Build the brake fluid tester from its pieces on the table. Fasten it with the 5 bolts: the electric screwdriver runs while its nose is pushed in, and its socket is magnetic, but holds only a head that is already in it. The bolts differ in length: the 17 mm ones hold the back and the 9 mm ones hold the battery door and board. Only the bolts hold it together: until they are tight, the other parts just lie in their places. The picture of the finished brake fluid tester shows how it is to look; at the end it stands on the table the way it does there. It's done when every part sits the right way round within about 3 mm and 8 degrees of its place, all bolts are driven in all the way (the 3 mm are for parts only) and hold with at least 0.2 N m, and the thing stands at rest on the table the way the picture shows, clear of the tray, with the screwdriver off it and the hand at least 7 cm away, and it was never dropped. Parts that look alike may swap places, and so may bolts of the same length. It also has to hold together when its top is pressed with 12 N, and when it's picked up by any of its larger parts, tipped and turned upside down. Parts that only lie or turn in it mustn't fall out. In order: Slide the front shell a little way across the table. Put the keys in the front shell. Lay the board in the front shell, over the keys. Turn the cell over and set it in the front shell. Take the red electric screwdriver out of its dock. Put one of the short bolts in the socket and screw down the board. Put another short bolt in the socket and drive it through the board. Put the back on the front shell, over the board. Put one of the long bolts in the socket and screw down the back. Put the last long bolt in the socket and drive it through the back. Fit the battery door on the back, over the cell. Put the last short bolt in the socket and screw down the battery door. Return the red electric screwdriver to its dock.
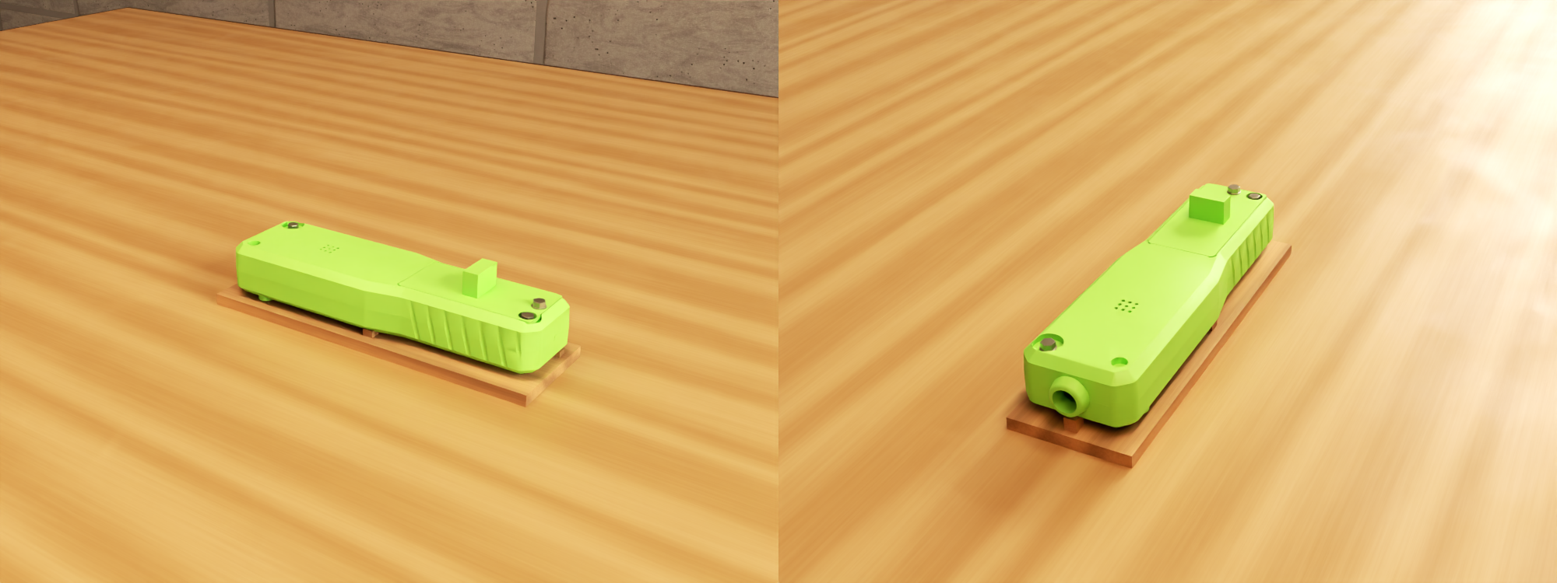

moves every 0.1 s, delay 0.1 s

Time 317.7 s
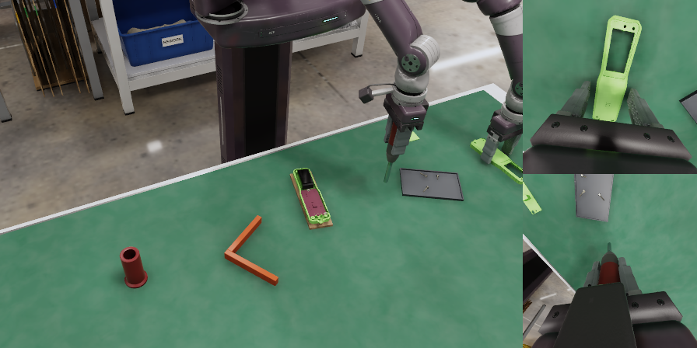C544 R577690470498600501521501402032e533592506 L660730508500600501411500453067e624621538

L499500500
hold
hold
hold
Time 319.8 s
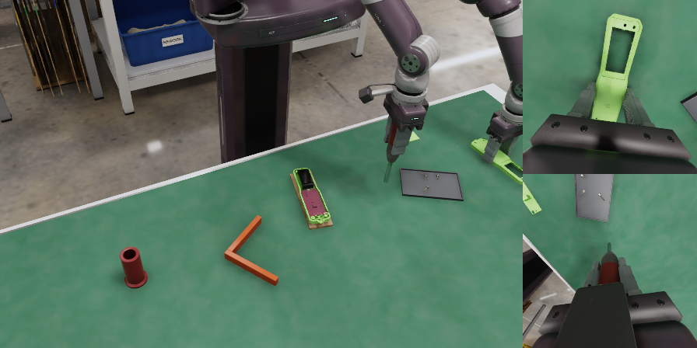C544 R577690470498600501521501402032e533592506 L660730508500600501411500453049e624622538

L499484501
L499476500
L499471500
L498471500
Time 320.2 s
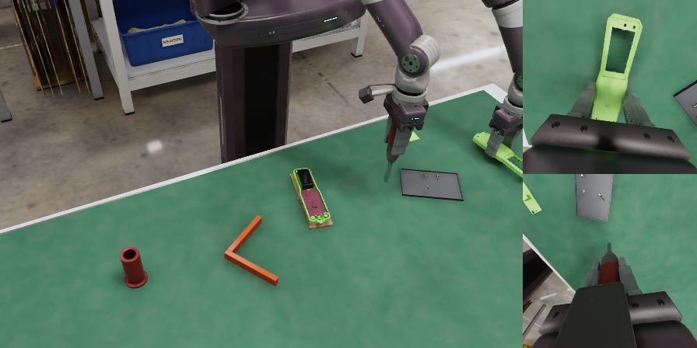C544 R577690470498600501521501402032e533592506 L660723508500600500411500453049e623616538

L499477501
L500485500
hold
L499497500
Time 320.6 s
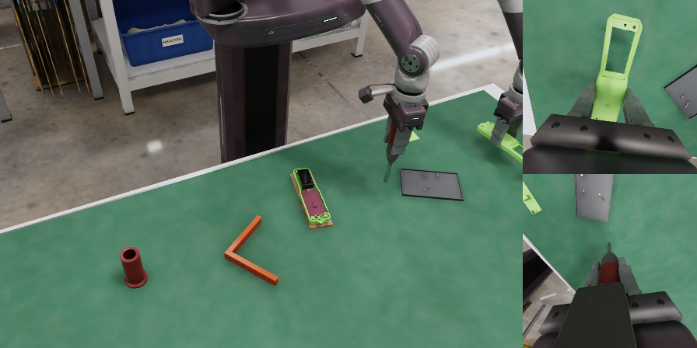C544 R577690470498600501521501402032e533592506 L660715508500600500411500453049e623608539

hold
hold
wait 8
R496497500500501500500 L497498499500502499500
R492497498500503500500 L494498497500504499500
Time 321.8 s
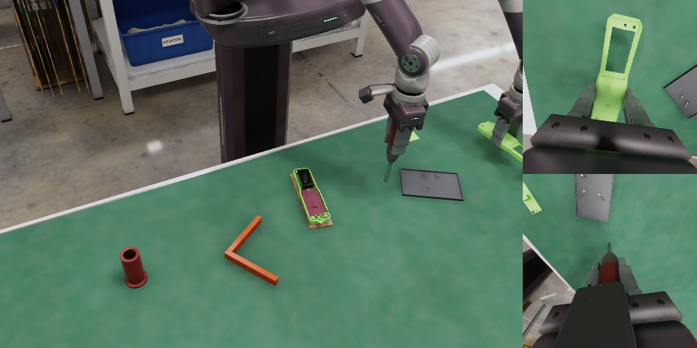C544 R577690470498600501521501402032e533592506 L660715507500600500411500454049e623608539

R485496494500507500500 L490498492500509500500
R478495491500511500500 L486499488500514500500
R469493489500516500500 L481499483500520500500
R462491487500520499500 L476499480500524500500
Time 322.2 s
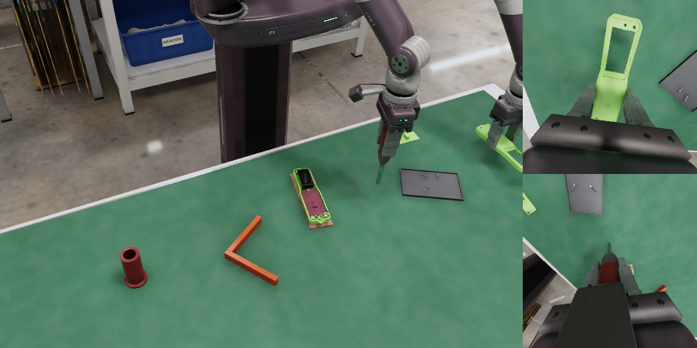C544 R570689467498600501509501400032e530590504 L656715503500600501405501468049e621608537

R456490487500522500500 L473498478499526500500
R453490488500524500500 L472498479499527500500
R451490492500525500500 L472498479500528501500
R450489496500525500500 L471499480500528501500
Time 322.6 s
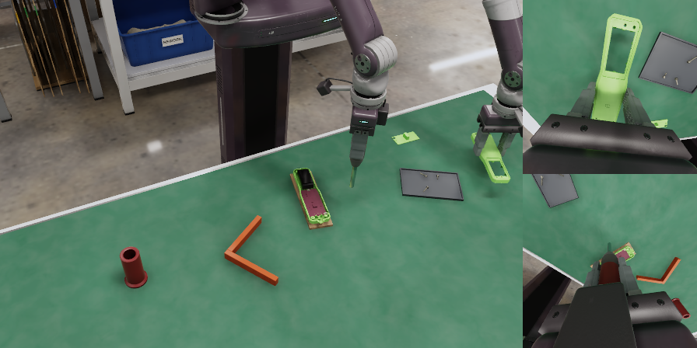C544 R552685462500600501475501403032e520582502 L645715494501600500400501507049e614607531

R450488500500525501500 L471499480500528500500
R450488502500526501500 L471498481499528500500
R451490505500526501500 L470498482499528500500
R452491509500525500500 L470498483500527501500
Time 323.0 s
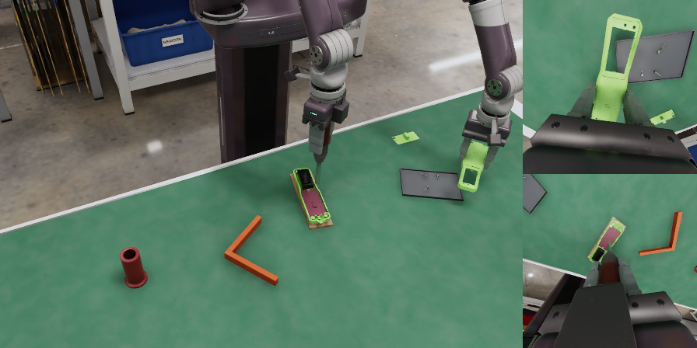C544 R532681462500600500442500419032e508574502 L633715485501600500412500547049e607607525

R453492513501525500500 L470498483500527501500
R454492516501525500500 L469499484500528500500
R457491518500525501500 L468500486499528500500
R459491520500524501500 L469500488499528501500
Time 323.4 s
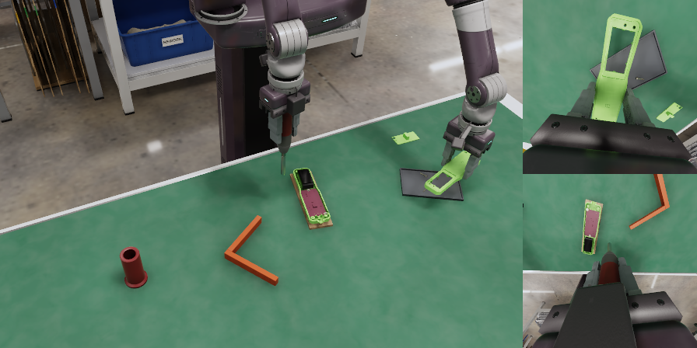C544 R512678467501600501416501445032e496567506 L620715478501600501438500578049e599606521

R465493520500521501500 L468499489500528501500
R471495518501518501500 L467500489500528500500
R480496513501513501500 L467499490500527500500
R488497509500508500500 L467498491500527501500
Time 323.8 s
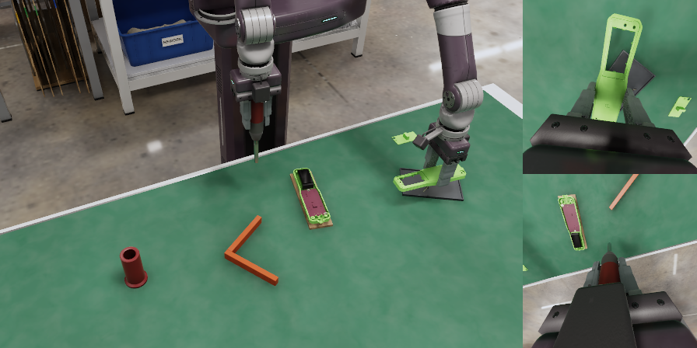C544 R499676474500600501404501472032e488562512 L606716473501600500475500597049e591606517

R495497505500504500500 L466498491500528501500
L466500492499528501500
R500498502 L466500494499528500500
L466499495500527500500
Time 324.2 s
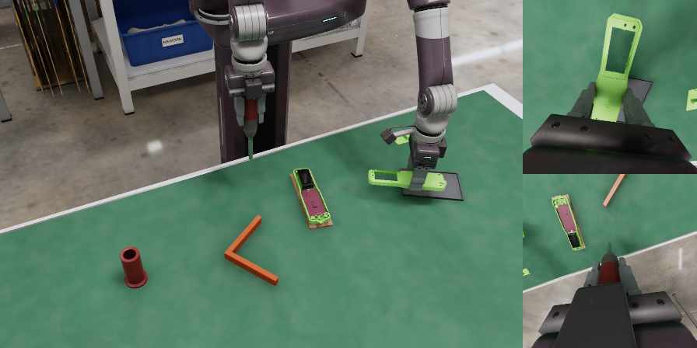C544 R497676476500600501403501477032e487561514 L592716469500600500515500599049e582606515

L466499496500527500500
L467499497500528501500
L467498499500528501500
L466497499500528501500
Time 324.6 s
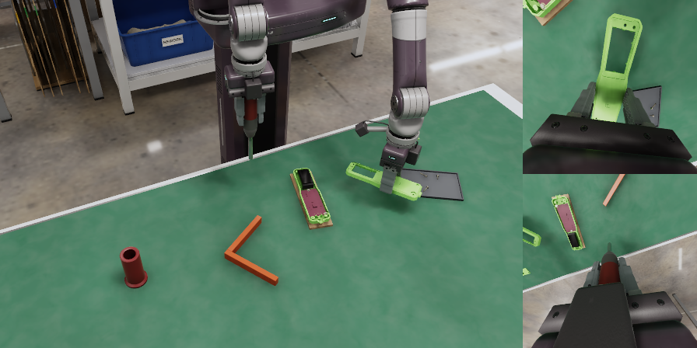C544 R496676476500600501403501477032e487561514 L577716467500600500554500584049e573605513

L466498499500528500500
L466500500500527500500
L467501502500527501500
L468500503500526501500
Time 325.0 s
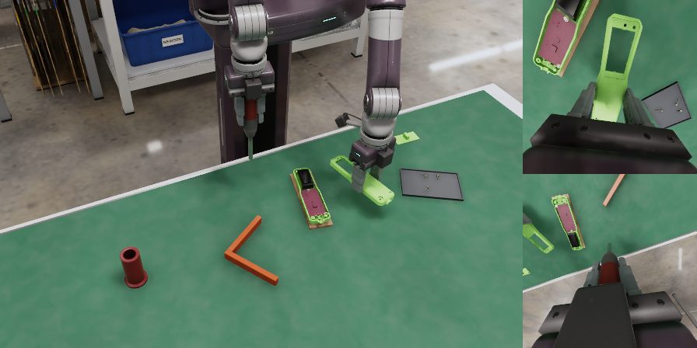C544 R496676476500600501403501477032e487561514 L563715467500600500583500556049e564605512

L472499502500523500500
L478499502500519500500
L484499502500514501500
L490498502500509501500
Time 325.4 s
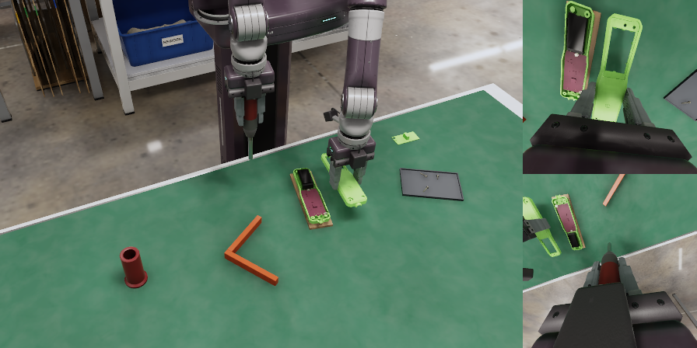C544 R496676476500600501403501477032e487561514 L552716468500600500596500527049e556605513

L495498501
hold
L500499502
hold
hold
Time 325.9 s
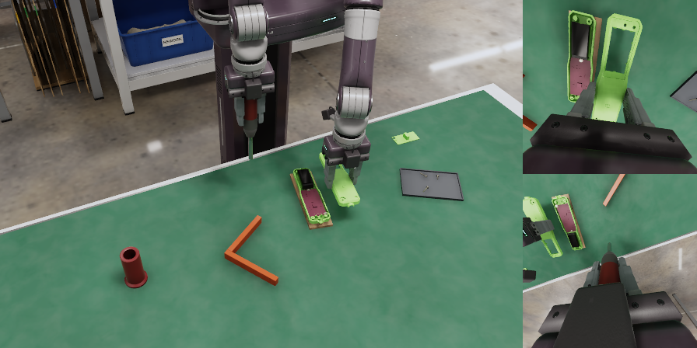C544 R496676476500600501403501477032e487561514 L550715468500600500598500522049e555605513

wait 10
L500499501
L496500500
L490501499500501500500
L482503498
L476505497499501500500
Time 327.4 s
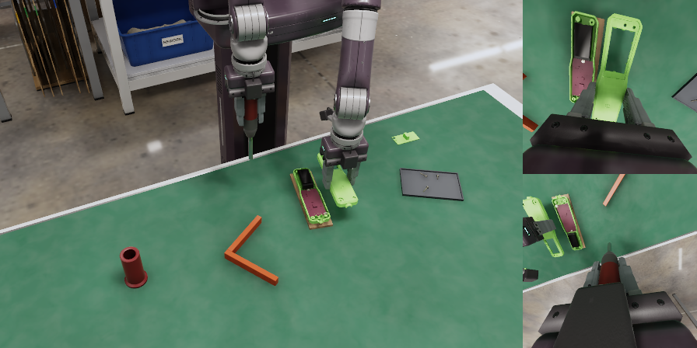C544 R496676476500600501403501477032e487561514 L548716468500600501598500521049e553606513

L473507497
L474506496
L480505497
L487502498
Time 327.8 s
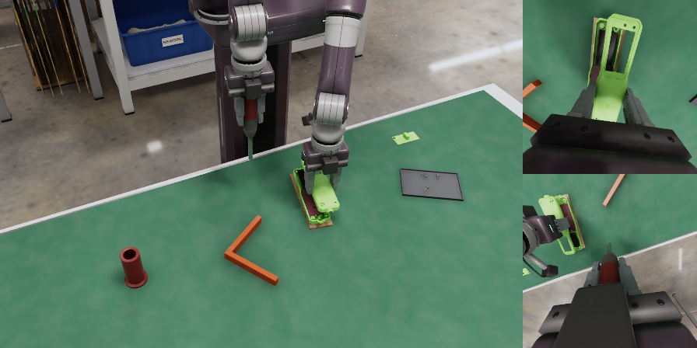C544 R496676476500600501403501477032e487561514 L537719466500600500598500521049e547611513

L495500500
hold
L500499501
L500499501
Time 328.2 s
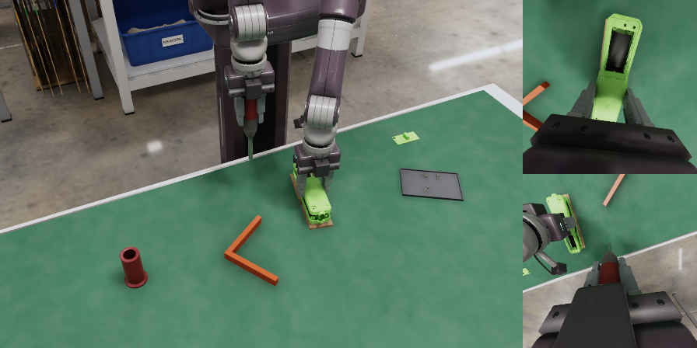C544 R496676476500600501403501477032e487561514 L534720465500600500598500521049e545613513

hold
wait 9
L500499502500500501500
L501501502499501505500
L502502502498501509500
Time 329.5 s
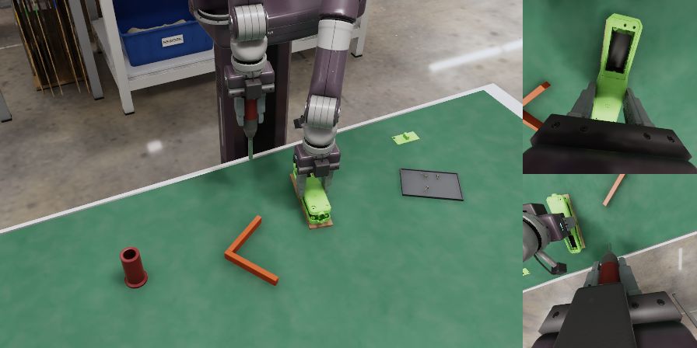C544 R496676476500600501403501477032e487561514 L533720465498600500598502520049e545613513

L503503502497500513500
L502503502497499513500
L502504501498500509500
L501504501499500505500
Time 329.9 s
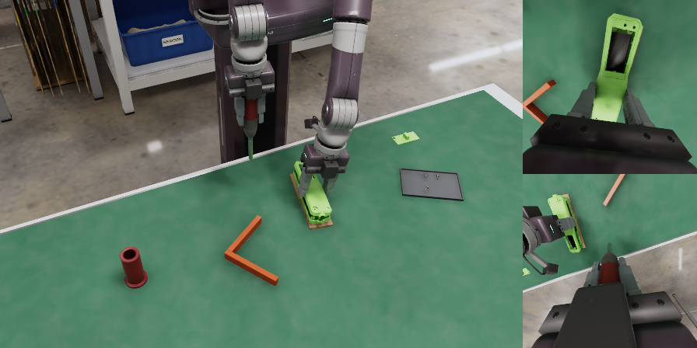C544 R497676476500600501403501477032e487561514 L534722465482598496596518520049e551612512

L499503501
L498501501
L498499501500500499500
L498499501500500497500
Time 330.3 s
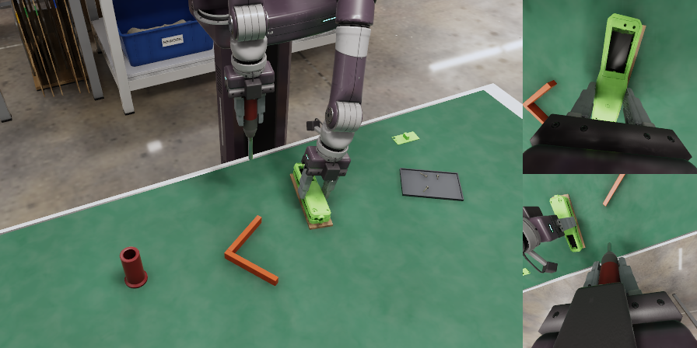C544 R496676476500600501403501477032e487561514 L534723465480598496596521520049e552614512

L498499501501500493500
L498500500502500490500
L499500499503500488500
L500501500502500489500
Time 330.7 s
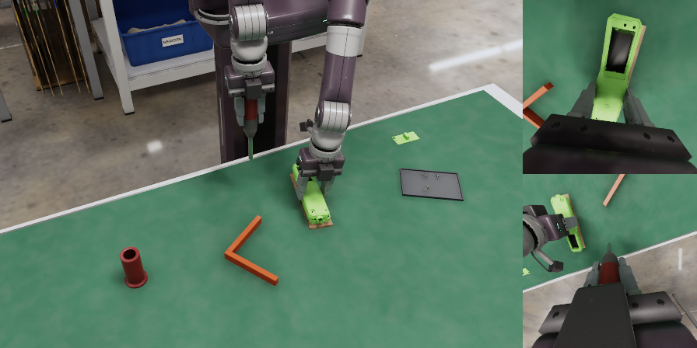C544 R496676476500600501403501477032e487561514 L533723465490600499598510520049e548615512

L500500500501500493500
L501501500500499496500
L501501500
L500501501
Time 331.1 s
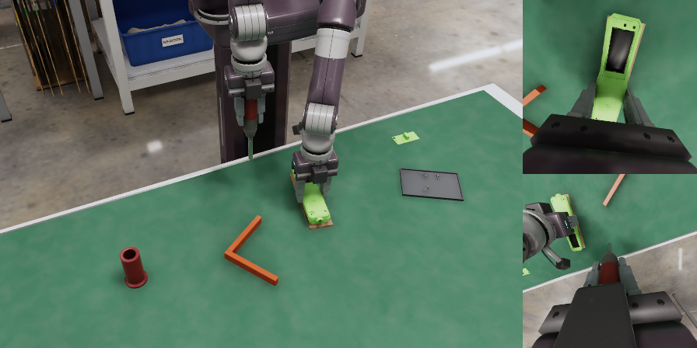C544 R496676476500600501403501477032e487561514 L533724464500600500598500521049e545618513

L500501502
hold
hold
hold
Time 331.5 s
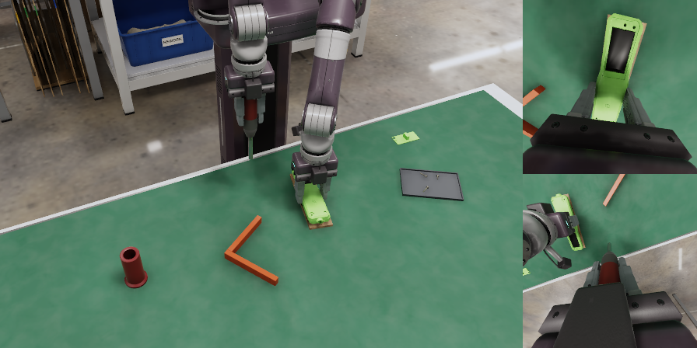C544 R496676476500600501403501477032e487561514 L533725464500600500598500521049e544618513

hold
hold
hold
L500499501500500501515
L500499501500500501505
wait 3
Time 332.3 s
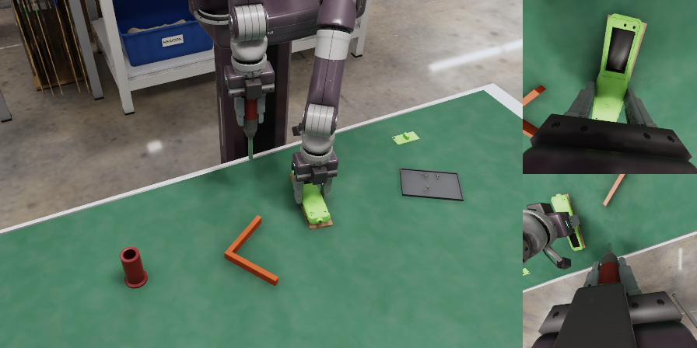C544 R496676476500600501403501477032e487561514 L533725464499600500598501520054e545618513

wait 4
L501499502
L502499503
L503499504
L503499504
L502499504
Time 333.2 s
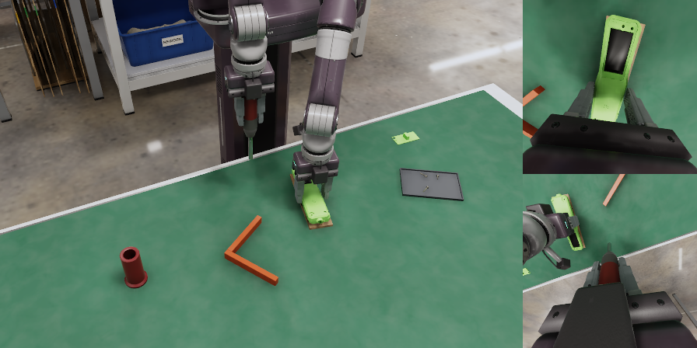C544 R496676476500600501403501477032e487561514 L533725465499600500598501521054e545618513

L502499505
L502499506
L502499505
L502499504
